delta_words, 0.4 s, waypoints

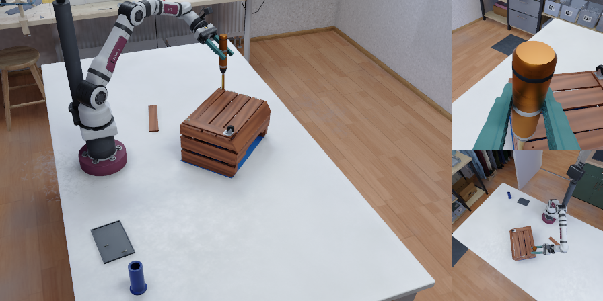R 16 826 1665, 67 46 -58, -65 0 -76, 31. Camera 1144, 1 61 79, 100 -2 0

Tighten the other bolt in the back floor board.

R up 4 tipaway 0 close 30
